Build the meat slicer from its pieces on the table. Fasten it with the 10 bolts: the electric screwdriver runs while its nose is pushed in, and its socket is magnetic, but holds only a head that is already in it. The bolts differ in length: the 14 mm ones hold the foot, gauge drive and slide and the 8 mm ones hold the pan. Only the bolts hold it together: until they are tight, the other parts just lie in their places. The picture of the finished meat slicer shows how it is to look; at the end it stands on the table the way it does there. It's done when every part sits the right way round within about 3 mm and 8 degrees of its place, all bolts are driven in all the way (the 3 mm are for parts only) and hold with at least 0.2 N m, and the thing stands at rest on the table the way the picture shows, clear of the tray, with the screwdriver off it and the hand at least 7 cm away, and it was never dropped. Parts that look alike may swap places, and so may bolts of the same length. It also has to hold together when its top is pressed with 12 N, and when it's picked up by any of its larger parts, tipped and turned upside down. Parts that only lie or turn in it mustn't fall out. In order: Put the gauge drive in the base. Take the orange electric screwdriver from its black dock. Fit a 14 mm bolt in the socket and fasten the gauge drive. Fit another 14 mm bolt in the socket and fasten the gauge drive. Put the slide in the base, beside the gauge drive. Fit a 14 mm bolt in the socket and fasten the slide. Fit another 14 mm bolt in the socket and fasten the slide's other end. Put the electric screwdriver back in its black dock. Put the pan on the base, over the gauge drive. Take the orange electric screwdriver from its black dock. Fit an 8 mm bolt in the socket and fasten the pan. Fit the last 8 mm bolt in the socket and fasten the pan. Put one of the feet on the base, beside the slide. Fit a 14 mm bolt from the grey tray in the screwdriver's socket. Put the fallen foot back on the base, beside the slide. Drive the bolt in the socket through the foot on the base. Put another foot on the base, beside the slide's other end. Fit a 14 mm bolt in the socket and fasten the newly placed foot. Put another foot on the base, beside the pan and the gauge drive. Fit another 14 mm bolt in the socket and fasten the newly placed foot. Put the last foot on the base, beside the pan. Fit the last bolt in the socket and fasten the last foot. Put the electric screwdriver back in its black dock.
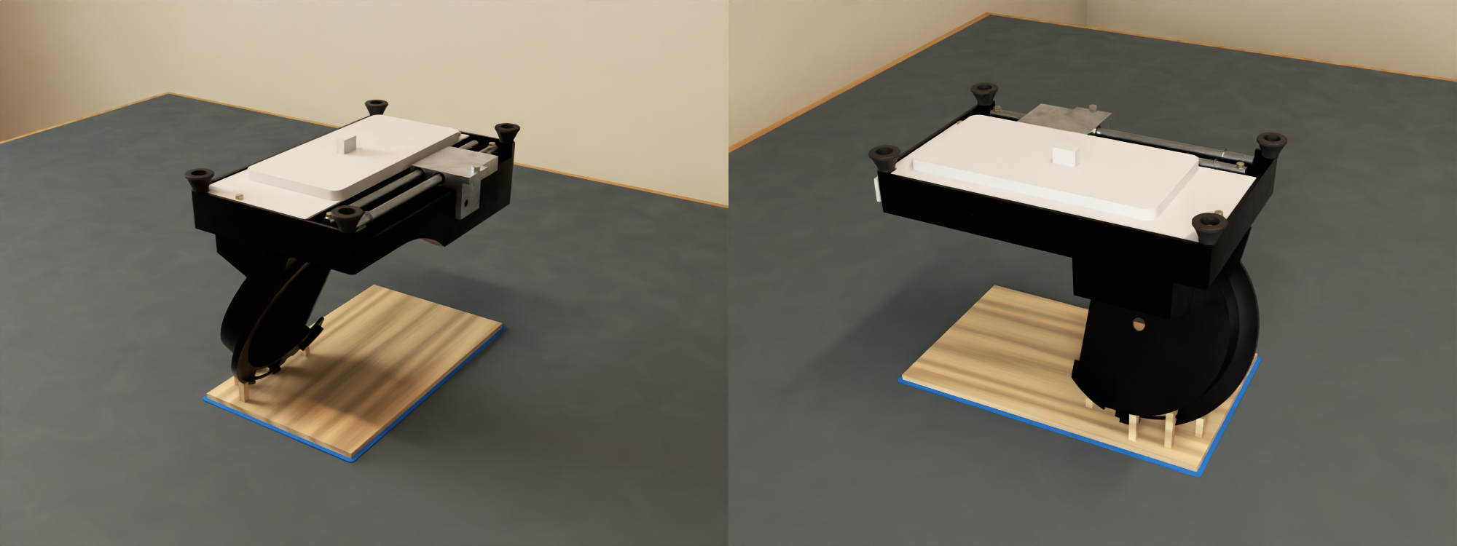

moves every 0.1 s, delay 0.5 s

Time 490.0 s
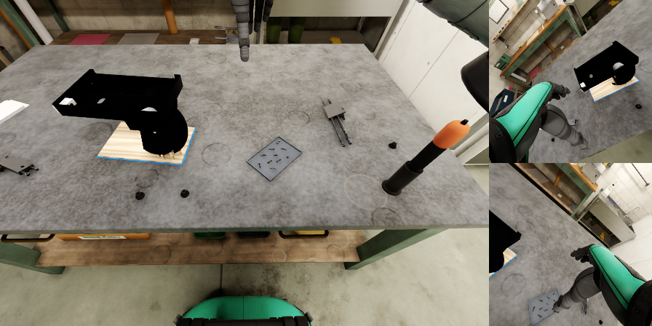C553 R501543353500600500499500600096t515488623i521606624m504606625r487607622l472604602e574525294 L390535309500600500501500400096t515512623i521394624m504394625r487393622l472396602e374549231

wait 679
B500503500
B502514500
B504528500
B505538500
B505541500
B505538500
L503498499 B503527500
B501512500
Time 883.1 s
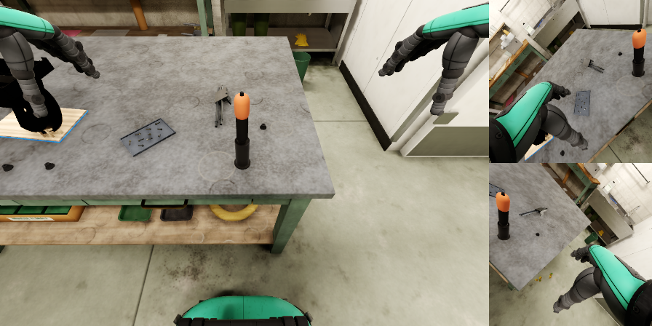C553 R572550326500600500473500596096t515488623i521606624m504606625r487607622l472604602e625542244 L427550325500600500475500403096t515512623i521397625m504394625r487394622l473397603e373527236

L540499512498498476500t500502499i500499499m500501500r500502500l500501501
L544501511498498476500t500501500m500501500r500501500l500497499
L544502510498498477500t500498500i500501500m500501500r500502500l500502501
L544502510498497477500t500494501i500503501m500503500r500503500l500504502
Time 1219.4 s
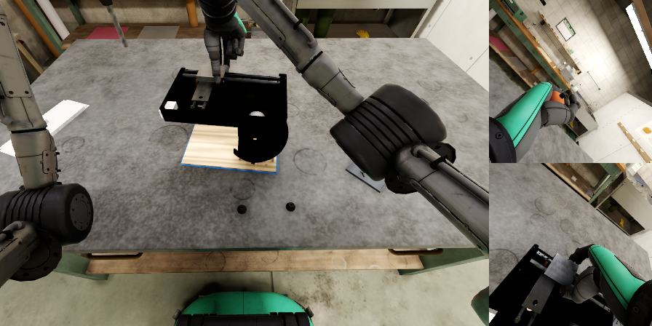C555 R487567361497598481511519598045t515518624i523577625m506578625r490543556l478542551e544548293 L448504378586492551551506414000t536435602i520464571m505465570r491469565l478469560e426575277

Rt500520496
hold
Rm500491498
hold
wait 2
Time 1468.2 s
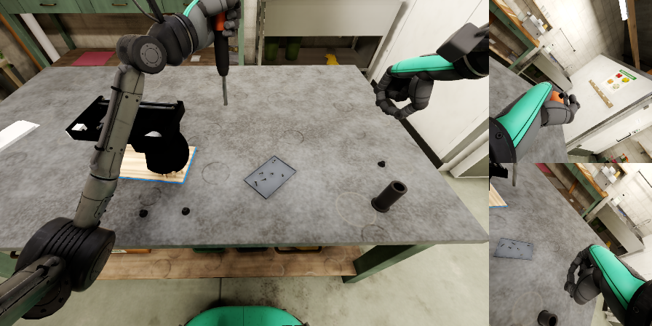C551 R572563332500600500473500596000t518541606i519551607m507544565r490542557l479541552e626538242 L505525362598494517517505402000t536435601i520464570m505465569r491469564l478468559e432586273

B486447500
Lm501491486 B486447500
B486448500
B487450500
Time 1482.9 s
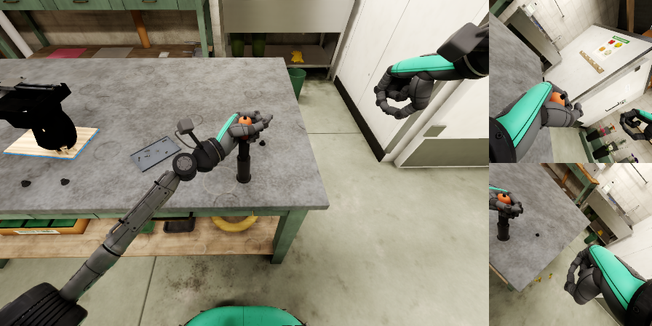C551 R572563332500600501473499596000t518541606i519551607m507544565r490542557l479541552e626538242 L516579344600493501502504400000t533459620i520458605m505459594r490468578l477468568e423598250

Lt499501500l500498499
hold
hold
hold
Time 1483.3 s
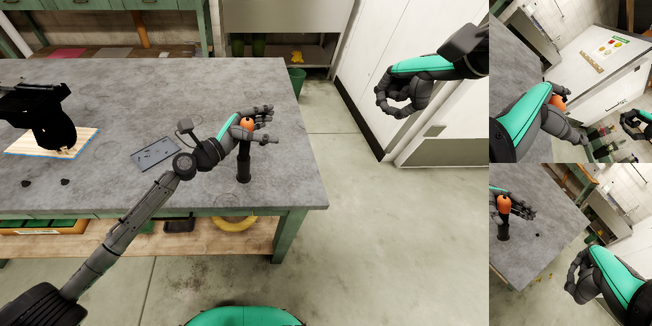C551 R572563332500600501473499596000t518541606i519551607m507544565r490542557l479541552e626538242 L517579344600493501502504400096t517510624i521397625m504397626r488403623l471400605e423598250

hold
Lt500499500i500501500m500501500l500501500
L498499500m499500500r500503500l500502501
L495499500t500497501i500503501m500503500
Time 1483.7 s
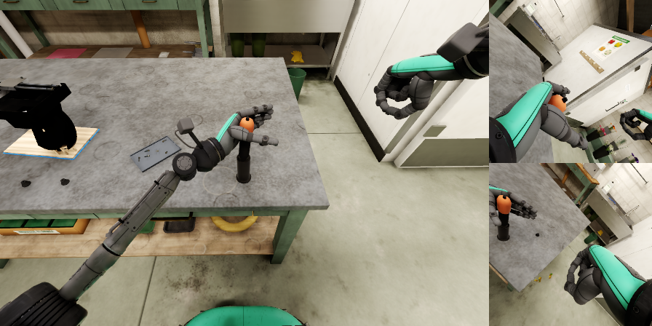C551 R572563332500600501473499596000t518541606i519551607m507544565r490542557l479541552e626538242 L517579344600494501502504400096t515512623i521394624m504394625r487394622l472396603e423598250

L488500499m500503500l500502502
L480500499m500503500l500501501
L472500499
L466501499
L462502498e487499486
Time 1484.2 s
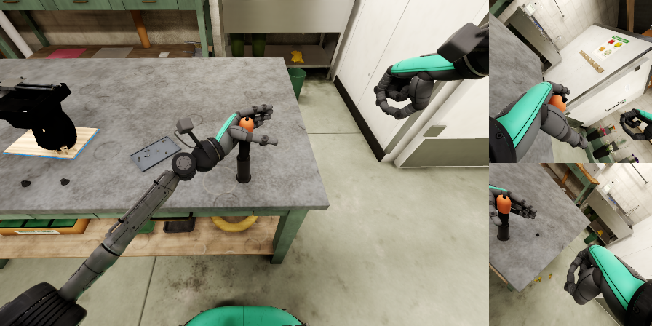C551 R572563332500600501473499596000t518541606i519551607m507544565r490542557l479541552e626538242 L516579344600494501502504400096t515511623i521396624m504394625r487396622l472397603e423598250

L463502498
L470501499
L480500500
L489501500
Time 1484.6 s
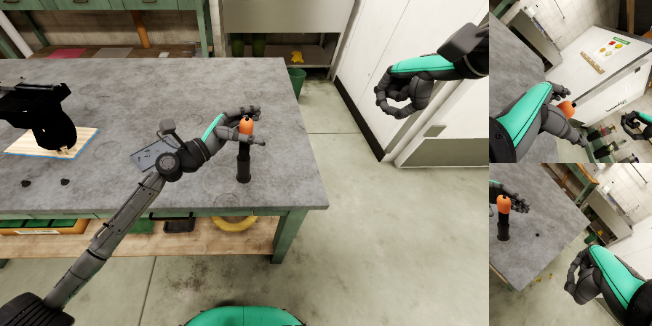C551 R572563332500600501473499596000t518541606i519551607m507544565r490542557l479541552e626538242 L504580344600494502502504400096t515509624i521398625m504398625r487397622l472399604e418598245

hold
hold
L500499500
hold
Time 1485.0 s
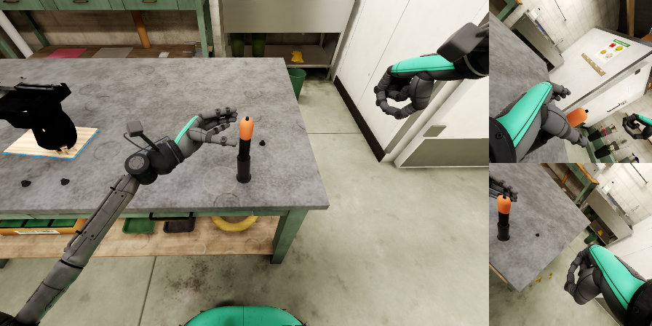C551 R572563332500600501473499596000t518541606i519551607m507544565r490542557l479541552e626538242 L492580343600494502502504400096t515509624i521398625m504398625r487397622l472399604e415597241

hold
hold
hold
hold
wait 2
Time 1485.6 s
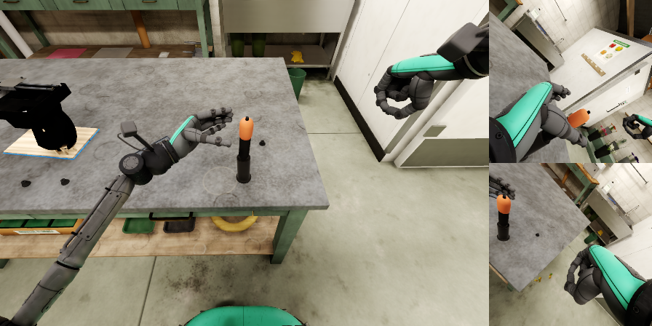C551 R572563332500600501473499596000t518541606i519551607m507544565r490542557l479541552e626538242 L490581343600494501502504400096t515509624i521398625m504398625r487397622l472399604e414597240

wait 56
L497497500501500502500
L493493500503501505500
L486485499506501511500
L477477499509501517500
L471473499512501522500e459468509
L468472498513502525500
L466476497513502525500
L463482497513502525500
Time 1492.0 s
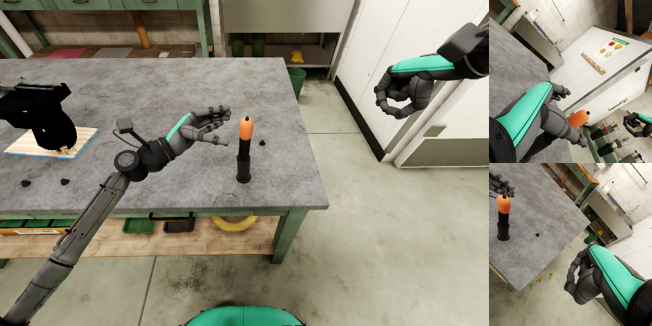C551 R572563332500600501473499596000t518541606i519551607m507544565r490542557l479541552e626538242 L488579343600499500500507400096t515509624i521398625m504398625r487397622l472399604e412596241

L461488498513502526500
L460491498513502526500
L460493498513502525500
L461494498513502525500
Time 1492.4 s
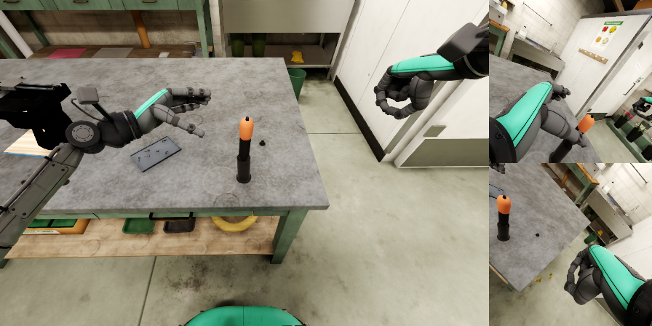C551 R572563332500600501473499596000t518541606i519551607m507544565r490542557l479541552e626538242 L475569343595532501494524403096t515509624i521398625m504398625r487397622l472399604e396584244

L461494498513501526500
L461494498513501526500
L463495498513502525500
L464496497512502523500e489477485
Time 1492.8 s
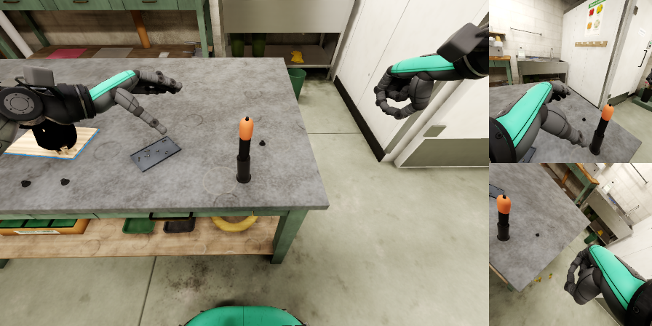C551 R572563332500600501473499596000t518541606i519551607m507544565r490542557l479541552e626538242 L458565342576564509479538410096t515509624i521398625m504398625r487397622l472399604e385571243

L469497497510501519500
L478498498507501514500
L488500499504501509500
L496500500
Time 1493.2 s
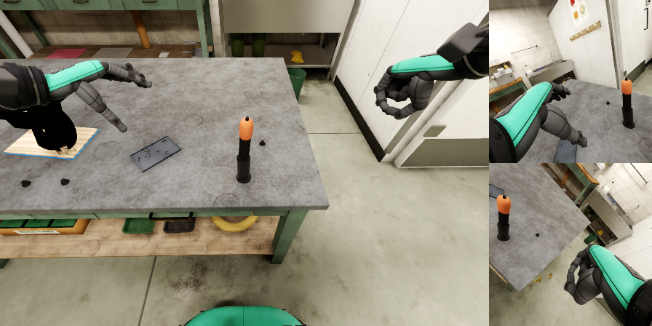C551 R572563332500600501473499596000t518541606i519551607m507544565r490542557l479541552e626538242 L437564342544586525459544420096t515509624i521398625m504398625r487397622l472399604e377559237

hold
hold
hold
hold
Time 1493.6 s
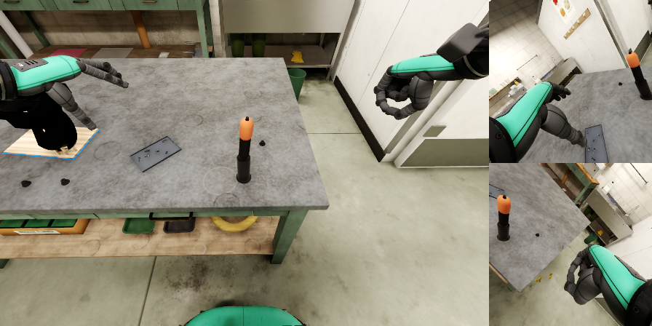C550 R572563332500600501473499596000t518541606i519551607m507544565r490542557l479541552e626538242 L427563342526590535449543425096t515509624i521398625m504398625r487397622l472399604e375554233

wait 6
B500501500
B501504500
B501509500
B502514500
B503519500
B504523500
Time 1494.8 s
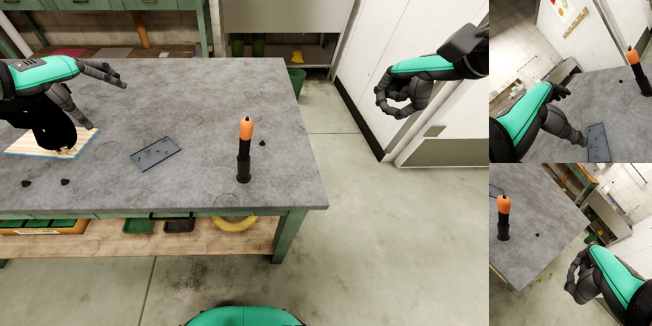C551 R572563332500600501473499596000t518541606i519551607m507544565r490542557l479541552e626538242 L426563342524591535448543426096t515509624i521398625m504398625r487397622l472399604e375553232

B504527500
L499500500 B504531500
B505535500
B506539501
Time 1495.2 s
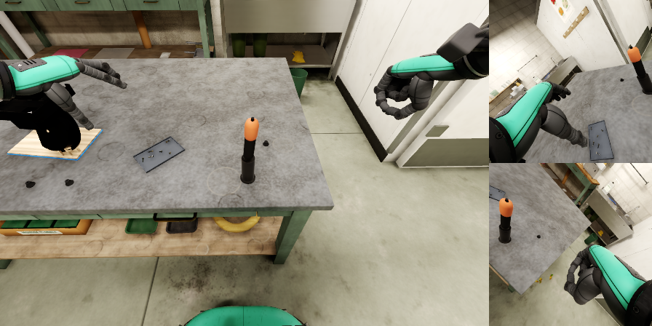C550 R571563332500600501473499596000t518541606i519551607m507544565r490542557l479541552e627538242 L426563342524591535448542426096t515509624i521398625m504398625r487397622l472399604e375553232

B507544501
B507547500
B508550500
B508554500
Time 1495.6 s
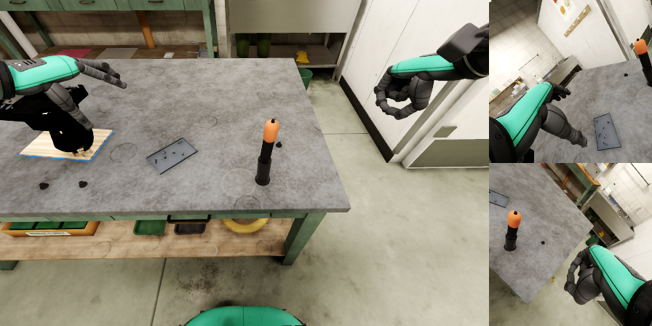C551 R572563332500600501473499596000t518541606i519551607m507544565r490542557l479541552e628538241 L426563342524591535448542426096t515509624i521398625m504398625r487397622l472399604e376553232

B508557500
B509559501
B510561501
B510564500
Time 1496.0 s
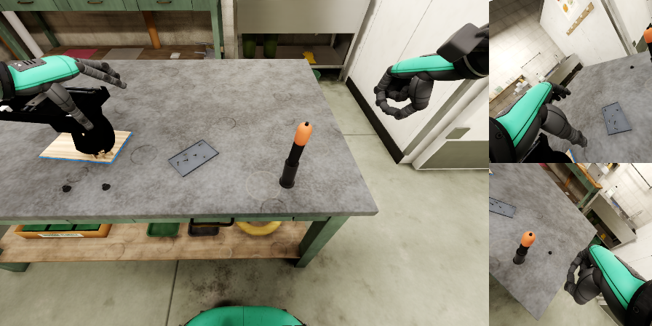C551 R572563332500600501473499596000t518541606i519551607m507544565r490542557l479541552e629538241 L426563342524591535448542426096t515509624i521398625m504398625r487397622l472399604e377553232

B510566500
B510568501
B510569501
B510570500
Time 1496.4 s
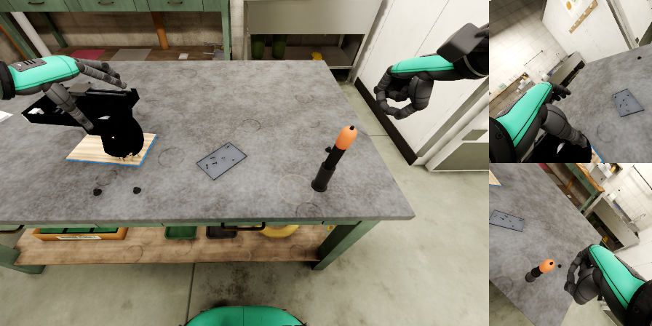C550 R572563332500600501473499596000t518541606i519551607m507544565r490542557l479541552e630538241 L426563342524590535448543426096t515509624i521398625m504398625r487397622l472399604e378554232

B511570500
B511571500
B511571501
B510571501
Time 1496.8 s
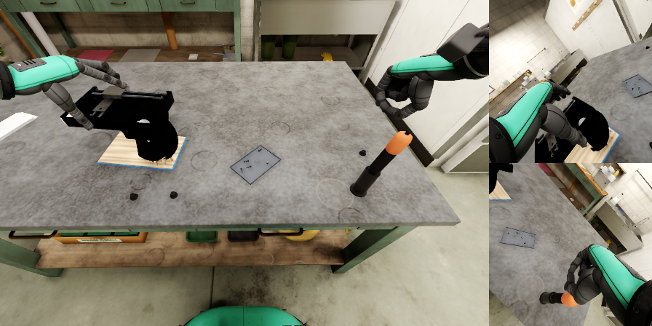C551 R572563332500600501473499596000t518541606i519551607m507544565r490542557l479541552e630538241 L426563342524591535448542426096t515509624i521398625m504398625r487397622l472399604e378553232

B510571500
B510571500
B511569501
B511567501
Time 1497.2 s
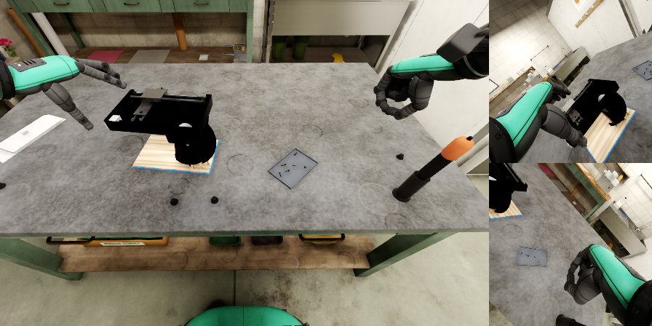C551 R572563332500600501473499596000t518541606i519551607m507544565r490542557l479541552e630538241 L426563342524591535448542426096t515509624i521398625m504398625r487397622l472399604e378553232

B510566500
B509565500
B509562500
B509559500
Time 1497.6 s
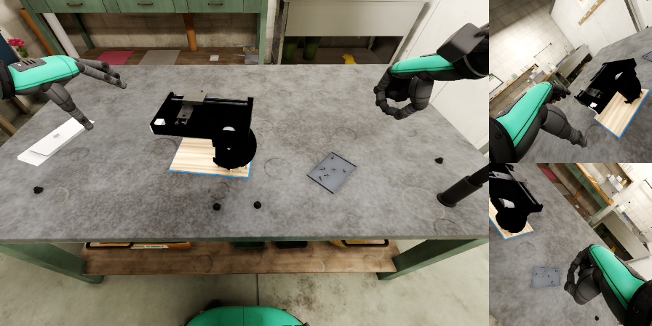C550 R572563332500600501473499596000t518541606i519551607m507544565r490542557l479541552e630538241 L426563342524590535448543426096t515509624i521398625m504398625r487397622l472399604e379553232

B509557501
B508554501
B508551500
B507547500
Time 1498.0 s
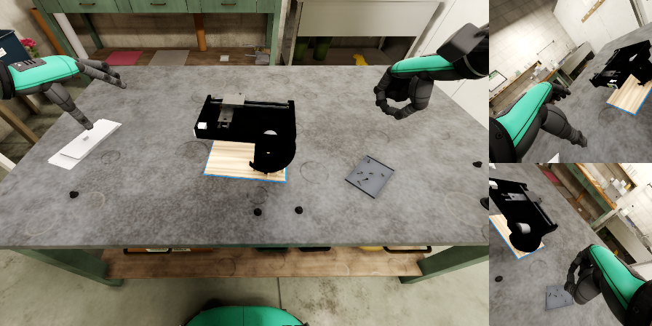C551 R572563332500600501473499596000t518541606i519551607m507544565r490542557l479541552e630538241 L426563342524591535448543426096t515509624i521398625m504398625r487397622l472399604e378553232

B506544500
B506540500
B506536500
B505532501
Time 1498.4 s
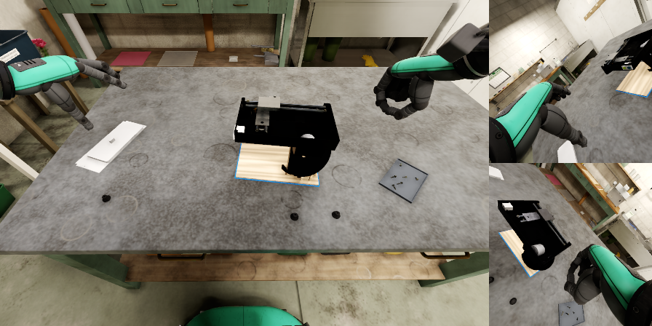C551 R572563332500600500473500596000t518541606i519551607m507544565r490542557l479541552e629538241 L426563342524591535448543426096t515509624i521398625m504398625r487397622l472399604e378553231

B504528501
B504523500
B503519500
B502515500
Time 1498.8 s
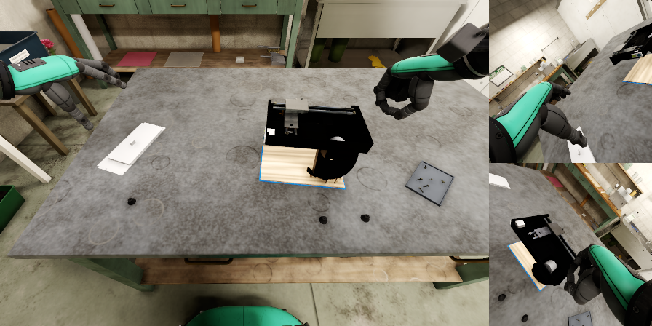C550 R572563332500600501473499596000t518541606i519551607m507544565r490542557l479541552e629538242 L426563342524590535448543426096t515509624i521398625m504398625r487397622l472399604e377554232

B501510500
B501505500
hold
hold
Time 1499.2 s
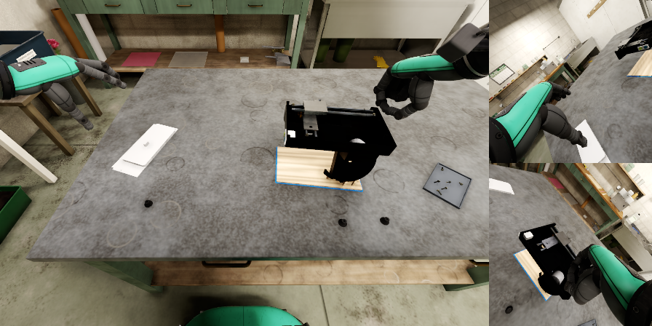C551 R572563332500600501473499596000t518541606i519551607m507544565r490542557l479541552e627538242 L426563342524590535448543426096t515509624i521398625m504398625r487397622l472399604e375553232

hold
hold
hold
hold
